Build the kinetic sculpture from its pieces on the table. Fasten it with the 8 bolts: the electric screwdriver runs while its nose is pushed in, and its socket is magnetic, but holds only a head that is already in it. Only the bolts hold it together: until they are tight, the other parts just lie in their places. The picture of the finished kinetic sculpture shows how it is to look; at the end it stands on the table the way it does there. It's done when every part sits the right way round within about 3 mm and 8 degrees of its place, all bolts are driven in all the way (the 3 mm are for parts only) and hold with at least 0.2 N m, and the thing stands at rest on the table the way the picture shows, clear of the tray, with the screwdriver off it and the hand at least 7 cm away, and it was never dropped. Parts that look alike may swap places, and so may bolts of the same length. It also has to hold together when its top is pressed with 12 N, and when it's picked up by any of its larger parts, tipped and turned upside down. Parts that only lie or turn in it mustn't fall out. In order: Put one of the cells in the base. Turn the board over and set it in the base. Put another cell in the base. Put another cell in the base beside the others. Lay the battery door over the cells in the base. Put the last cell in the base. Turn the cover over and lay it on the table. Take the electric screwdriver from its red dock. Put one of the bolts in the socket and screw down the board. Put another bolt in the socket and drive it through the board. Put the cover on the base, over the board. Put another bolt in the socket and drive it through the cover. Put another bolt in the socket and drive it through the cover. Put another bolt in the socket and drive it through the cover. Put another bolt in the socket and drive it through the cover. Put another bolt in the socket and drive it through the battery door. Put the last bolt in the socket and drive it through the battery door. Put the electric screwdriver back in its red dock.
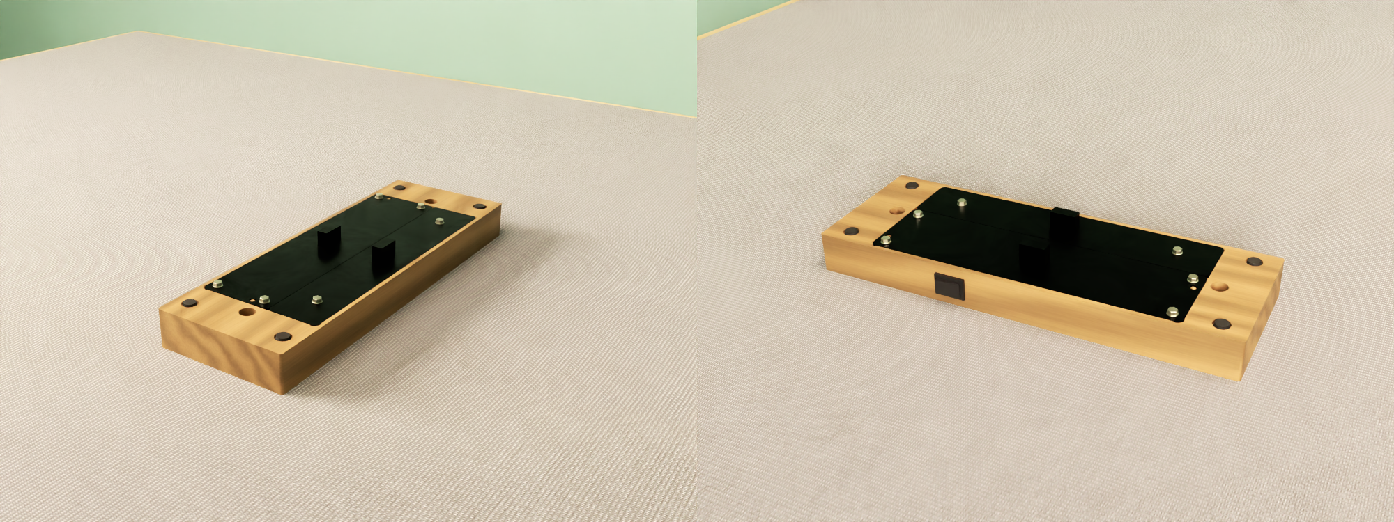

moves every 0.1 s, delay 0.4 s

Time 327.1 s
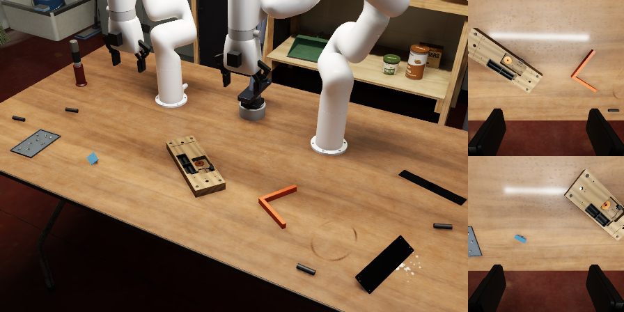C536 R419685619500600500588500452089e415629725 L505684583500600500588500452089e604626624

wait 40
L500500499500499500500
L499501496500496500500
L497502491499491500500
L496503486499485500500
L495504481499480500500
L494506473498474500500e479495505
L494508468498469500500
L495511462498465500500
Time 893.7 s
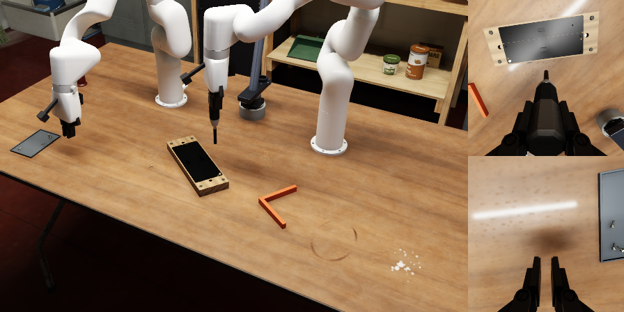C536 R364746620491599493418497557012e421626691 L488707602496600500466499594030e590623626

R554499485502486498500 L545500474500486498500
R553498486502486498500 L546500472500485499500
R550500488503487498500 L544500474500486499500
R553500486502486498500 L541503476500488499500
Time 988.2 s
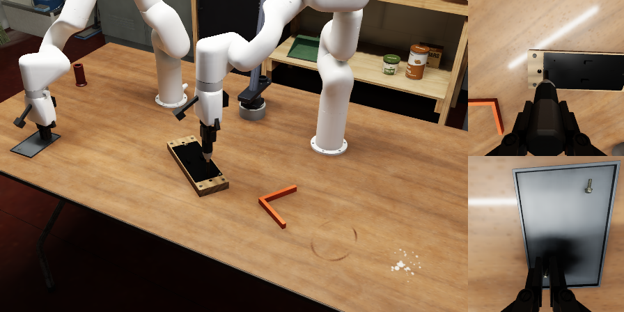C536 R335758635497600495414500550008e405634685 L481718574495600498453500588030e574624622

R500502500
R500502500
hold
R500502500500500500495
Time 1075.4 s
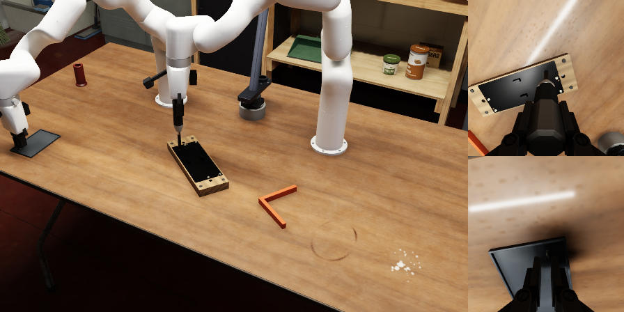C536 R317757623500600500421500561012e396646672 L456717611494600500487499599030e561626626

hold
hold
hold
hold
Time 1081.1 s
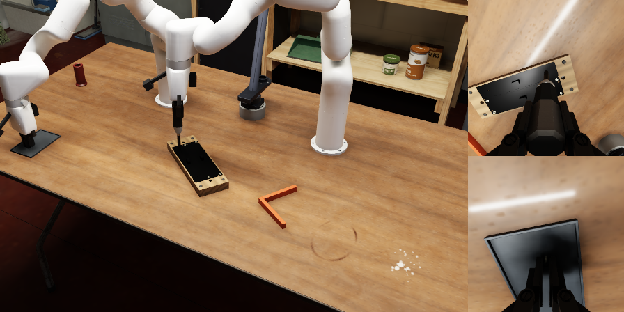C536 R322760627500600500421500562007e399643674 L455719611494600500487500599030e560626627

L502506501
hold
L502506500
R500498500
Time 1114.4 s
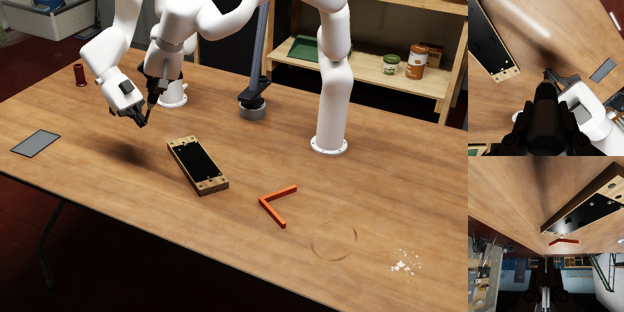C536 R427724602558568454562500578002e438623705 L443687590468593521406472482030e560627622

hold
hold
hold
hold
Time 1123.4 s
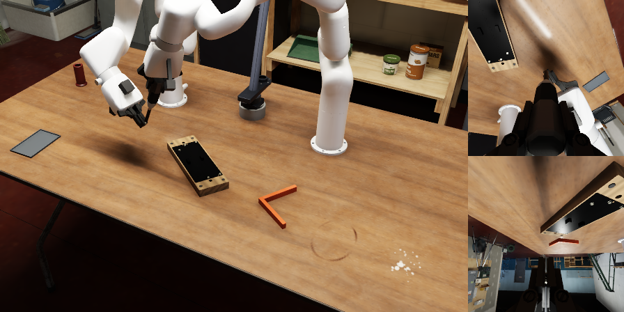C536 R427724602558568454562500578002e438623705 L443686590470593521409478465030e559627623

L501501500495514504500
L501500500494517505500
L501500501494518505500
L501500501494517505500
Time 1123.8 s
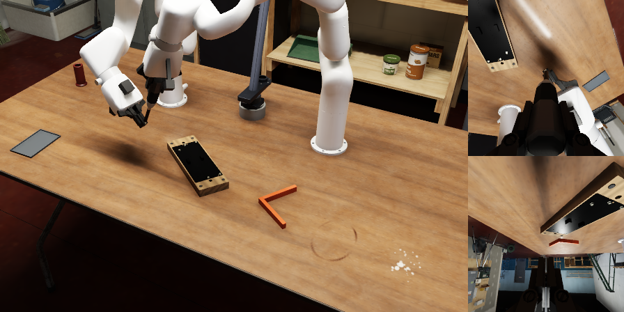C536 R427724602558568454562500578002e438623705 L443686590469593521409478466030e559627623

L501501500494517505500
L500500500494517505500
L500500500494517504500
L500500501494517505500
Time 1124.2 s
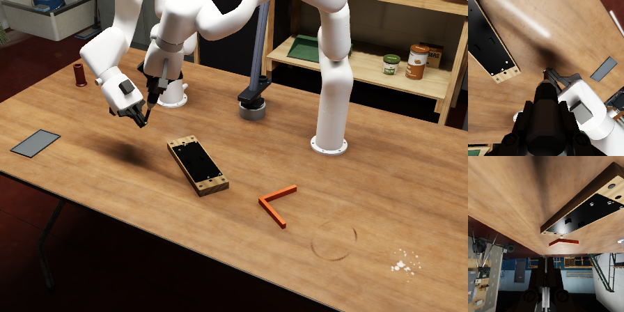C536 R427724602558568454562500578002e438623705 L443687590468592521405469490030e560626622

L500500500494517505500
L501501500494517505500
L500501500494517505500
L500501500494517505500
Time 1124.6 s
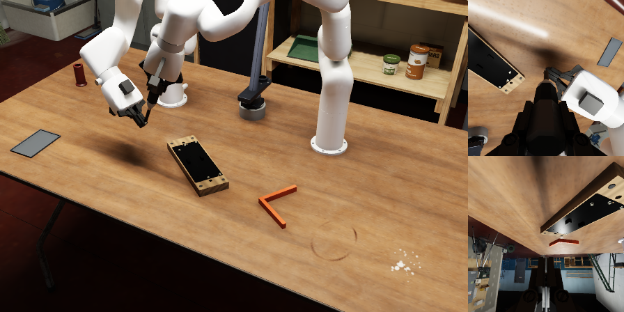C536 R427724602557568454562500578002e438623705 L443687590467592521408463517030e561626622

L500501500494517505500
L500501500494517505500
L500501500495514504500
L500500500497508502500
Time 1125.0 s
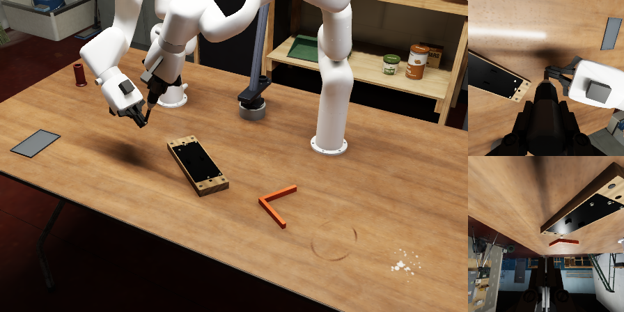C536 R427724602557568454562500578002e438623705 L444687590465591521419460542030e562626622

hold
hold
hold
hold
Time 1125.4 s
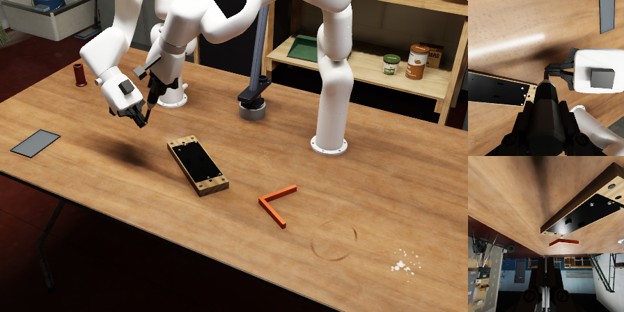C536 R427725602557568454562500578002e438623705 L444687590464591522435459564030e562626622

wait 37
L500499500
L500497499
hold
hold
hold
hold
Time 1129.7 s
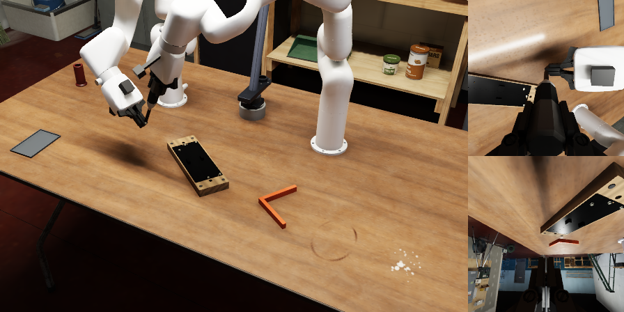C536 R427724602557568454562500578002e438623705 L444687590465591521436460565030e563626622

hold
hold
hold
hold
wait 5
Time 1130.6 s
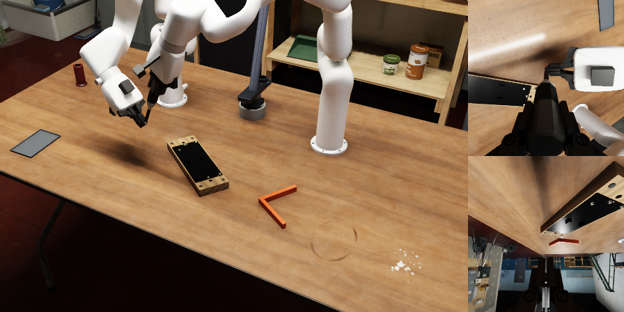C536 R427724602558568454562500578002e438623705 L444686590465591521436460565030e562626622

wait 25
L501499500
hold
hold
L500500500
L499501500
L499501501500501501500
L499501501498507502500
L500500500496513504500
L500500500494516505500
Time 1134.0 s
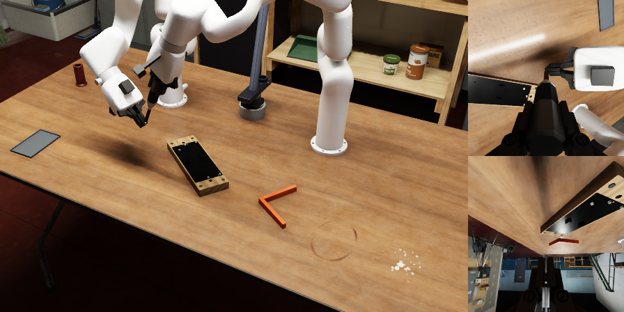C536 R427724602558568454562500578002e438623705 L444686590465591521436460565030e563626622

L501500500494517505500
L501500500494517505500
R500500500 L500501498494517505500
L500501499494517505500
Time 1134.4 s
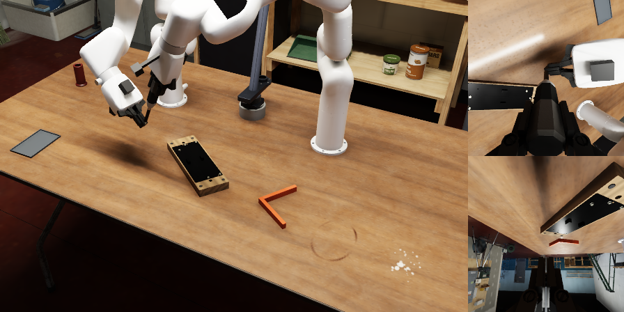C536 R427724602558568454562500578002e438623705 L444687590464591522446460574030e562626622

L500500500494517505500
L500500500494517505500
L500500500494518505500
L500500499494517504500
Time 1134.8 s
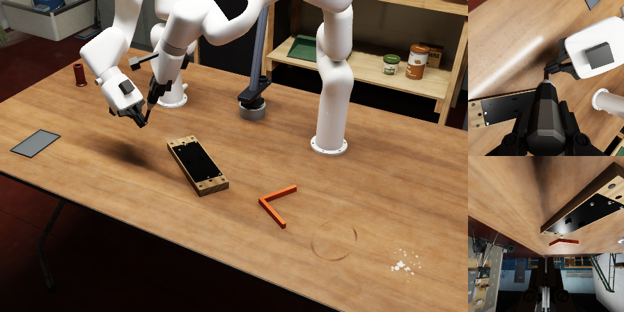C536 R427725602557568454562500578002e438623705 L444687590463590523470465589030e563626622

L500499499494517504500
L499499500494517505500
L499499500494517505500
L499500500494517505500
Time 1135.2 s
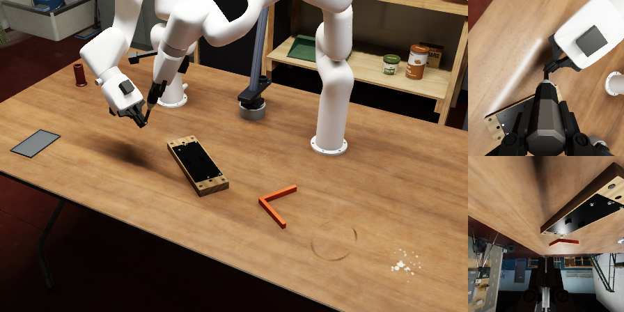C536 R427725602558568454562500578002e438623705 L444687590463589525496472596030e563626621

L500500499494516505500
L500500499496511503500
L500499500499504501500
hold
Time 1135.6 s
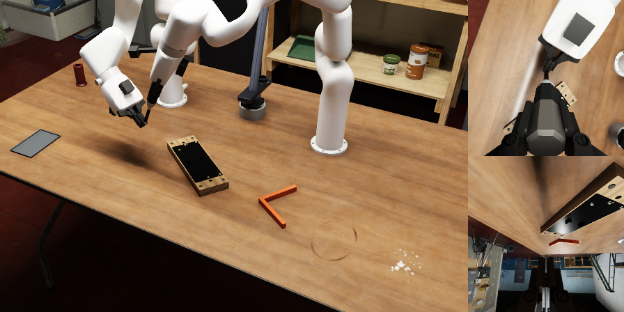C536 R427725602558568454562500578002e438623705 L443687590463589526522481596030e562626621

hold
hold
hold
hold
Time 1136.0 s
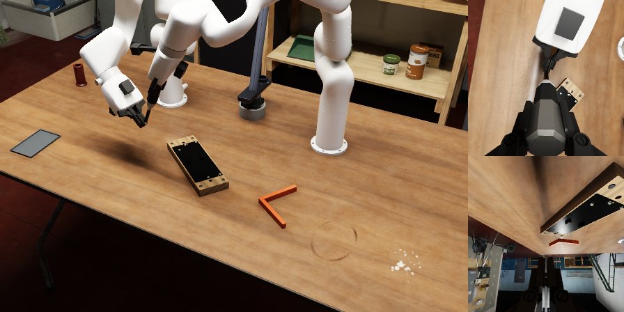C536 R427725602558568454562500578002e438623705 L443687589464589527535486593030e562626621

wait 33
L501498500
hold
L501497500
hold
hold
hold
hold
hold
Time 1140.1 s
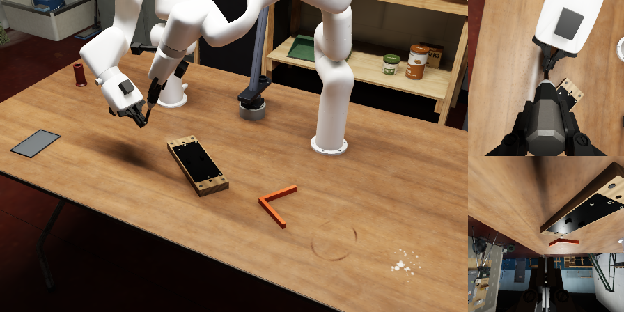C536 R427724602558568454562500578002e438623705 L444687589464589527535486593030e562626621

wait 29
L500500499
L501501498
L501501498
L500501498
L499501500
L499502500500501500500
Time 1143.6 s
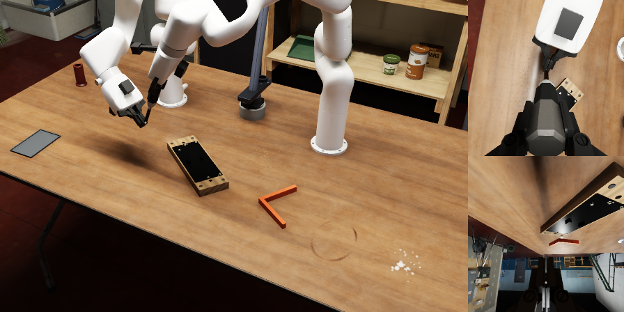C536 R427724602558568454562500578002e438623705 L444687589463589527535486593030e562626621

L499501501498507502500
L499501500496513504500
L500501500494516505500
L500501500494517505500
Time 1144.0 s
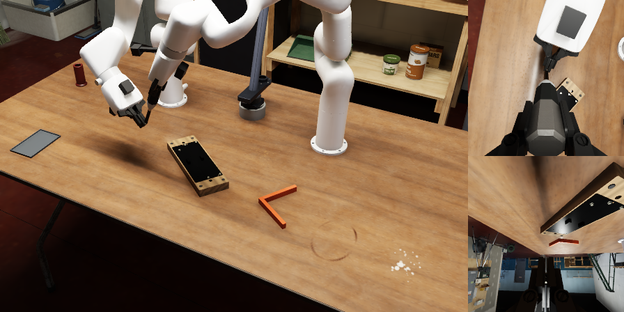C536 R427725602558568454562500578002e438623705 L444687589463589527535486593030e562626621

L500501500494517505500
L499501500494518505500
L499500501494518505500
L500500501494517504500
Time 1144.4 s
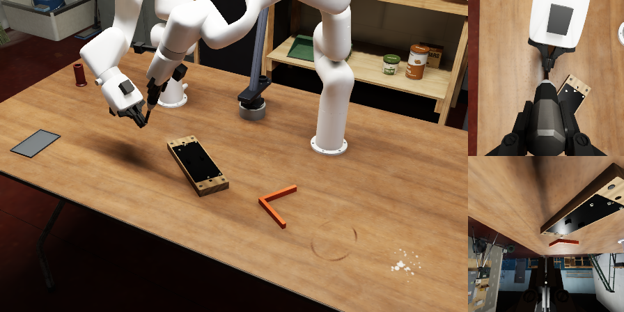C536 R427725602557568454562500578002e438623705 L444687589464589528552495585030e561626620

L500500500494517505500
L499500500494517505500
L499500499494517505500
L499500500494517505500
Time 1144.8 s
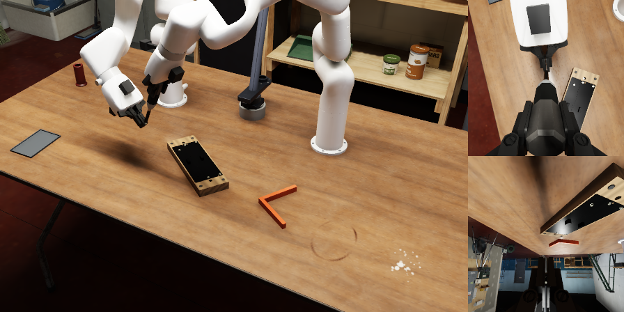C536 R427725602557568454562500578002e438623705 L444687589464589529572506569030e560627620

L499501500494517505500
L499501500494517505500
L499499500494517505500e495501502
L499500500495516504500
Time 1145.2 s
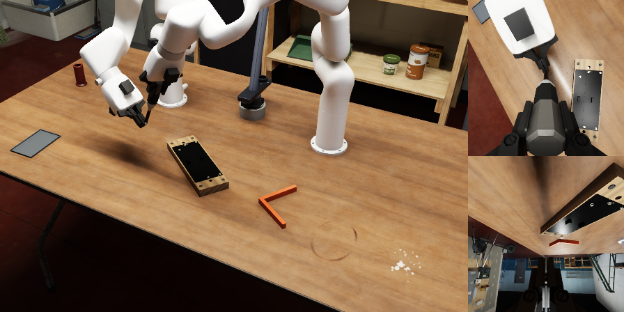C536 R427725602557568454562500578002e438623705 L443687589466589530586517547030e559627619

L500500500496510503500
L500499500
hold
R500499500
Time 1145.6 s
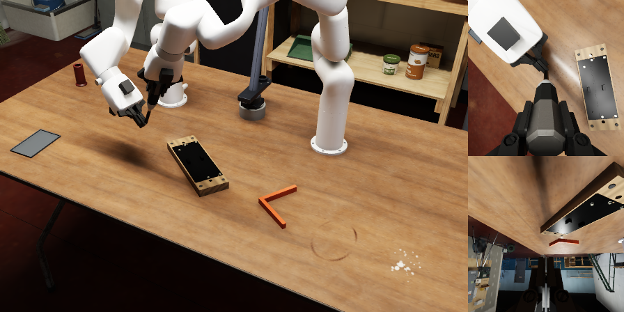C536 R427724602557568454562500578002e438623705 L443688589467589531594527523030e558627619

hold
hold
L500499500500500500500
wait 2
L500500500
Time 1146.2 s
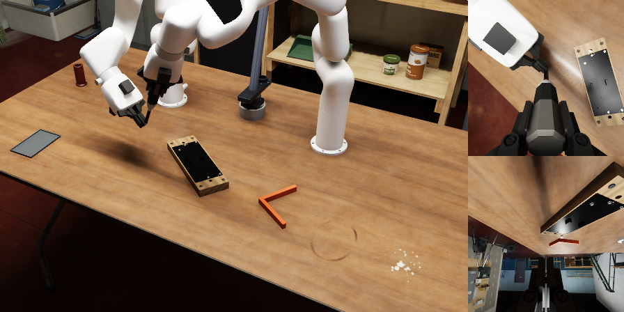C536 R427724602557568454562500578002e438623705 L443688589467589531594529516030e558628619

hold
R500500500
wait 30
L500499500
L500497499
hold
L500497499
hold
hold
hold
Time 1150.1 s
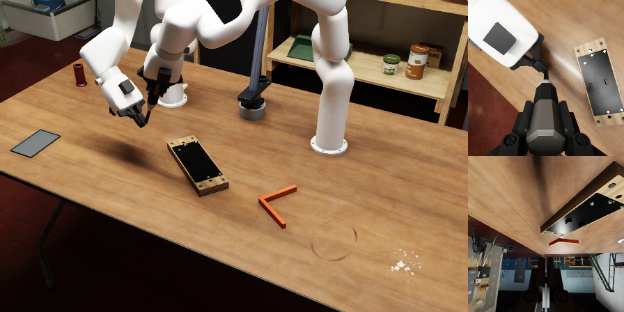C536 R427724602558568454562500578002e438623705 L443687589468589531594529516030e558628619

hold
hold
hold
hold
R500501500500500500500
hold
hold
hold
hold
hold
hold
hold
hold
R500501501
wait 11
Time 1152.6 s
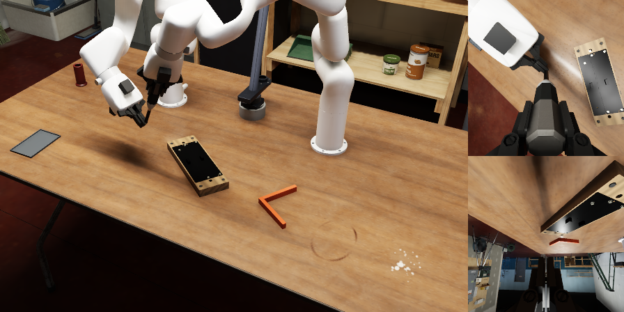C536 R427724602558567454562500578002e438623705 L443687588468589531594529516030e557628619

hold
hold
hold
hold
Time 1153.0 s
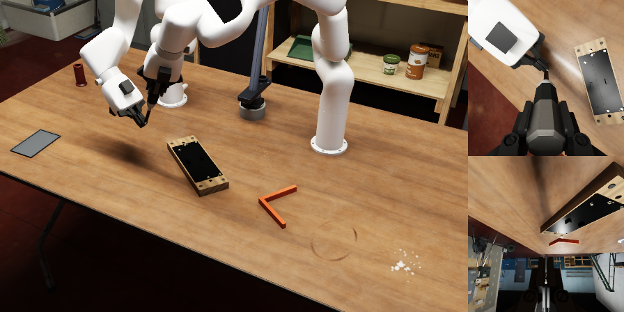C536 R427725602558568454562500578002e438623705 L443687588467589531594529516030e558628619

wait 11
L501500500
R500500500500500500514
R500500500500500500503 L500501500
R498498501 L501497499
R495493505 L503490498
R492488508498500498500 L509487494501496498500
R492484511495500494500 L517494490502486493500
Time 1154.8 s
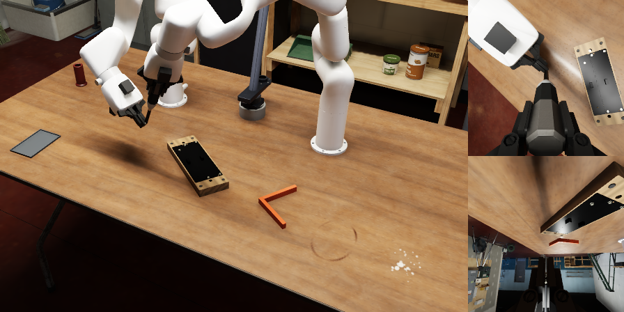C536 R427724602558568454562500578004e438623705 L443687588467589531594529516030e558628619

R495483512493500489540 L522506489504477489500
R496480511490500486540 L521511491504471487500
R499483510488500485540 L518514493504468486500
R499484510487500484540 L516515494503467487500
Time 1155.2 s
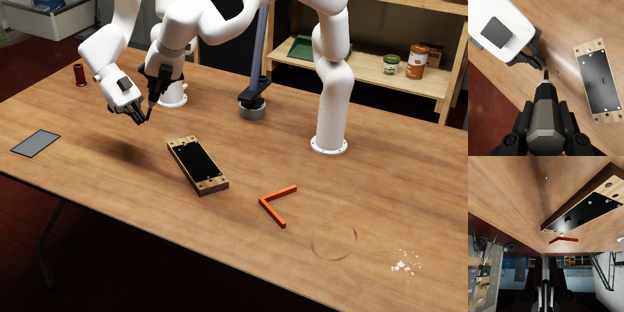C536 R425721604558566453562501578008e439623707 L445684587468590530594528518030e559627619

R501485510488499484540 L516515493502466488500
R500485510489499485533 L517514493502466488500
R500488510491500487500 L517515494501466489500
R499495510494500492500 L517515493500466490500
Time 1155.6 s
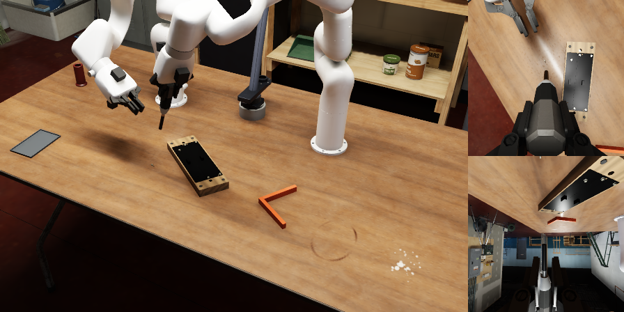C536 R424714609568549445563500578018e438623709 L453688583474594524583509555030e563626620

R499498507497500496500 L516514493500467491500
R499499504 L516515494499465491500
L514514495498466492500
L513514496497466493500
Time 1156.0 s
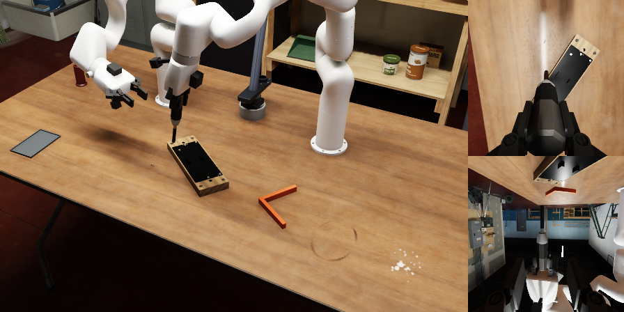C536 R424708613576525439563500578054e435623707 L460695580481597514546496589030e566625621

L513518495497468494500
L512523495498473496500
L509523496498482498500
L506521498499491499500
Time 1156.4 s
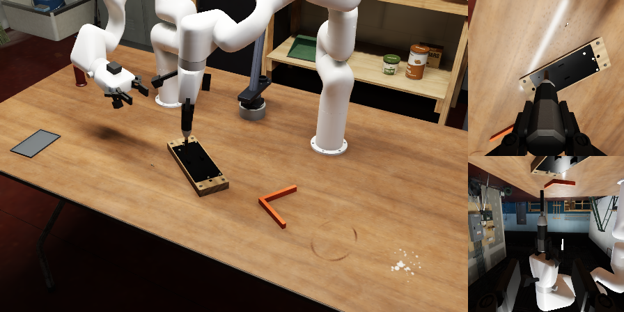C536 R424708615576521439563500578060e434623707 L467702577489599505497495600030e569624621

L501513500
L500506501
hold
hold
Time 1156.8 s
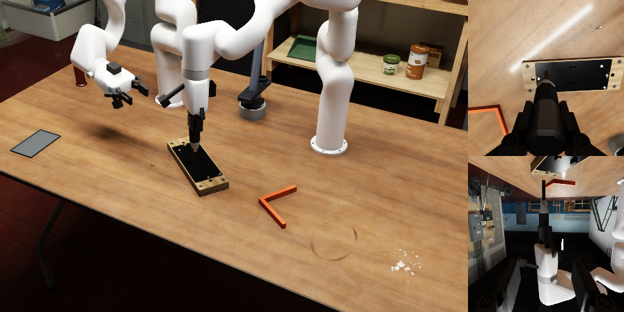C536 R424708615576521439563500578060e434623707 L472711575495600498459499591030e569624622

hold
hold
hold
hold
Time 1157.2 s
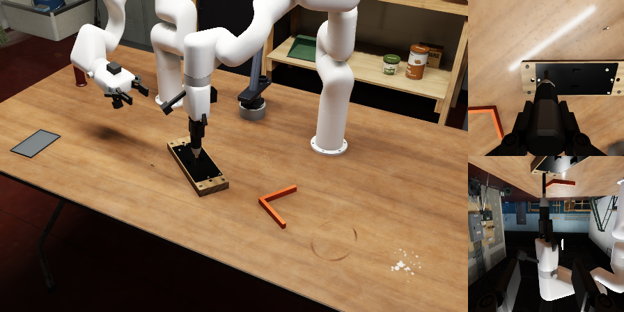C536 R424708615576521439563500578060e434623707 L472715575495600498457500590030e568625621

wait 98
R499500501
R494499504
R488498508500500501460
R490507505497498509460
R497519499493495518460
R505524495491491526460
R506520493490490531462
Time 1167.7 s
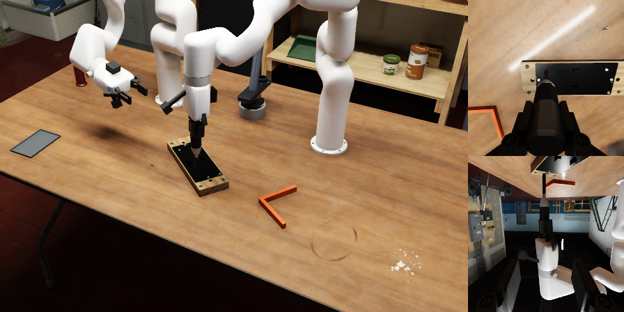C536 R422708616576521439563500578060e434623707 L472715575495600498457500590030e568625622

R506517492490488532500
R506517493491486532500
R507517493491484531500
R508517492492482531500
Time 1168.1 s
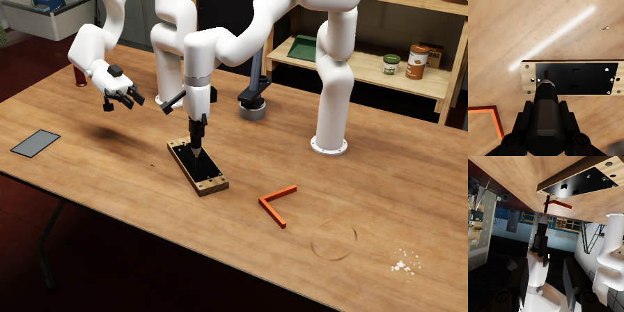C536 R421715616573536443552525582037e434623707 L472715575495600498457500590030e568625622

R508519493493480530500
R507518492494479530500
R506518493496478528500
R506516493497476527500
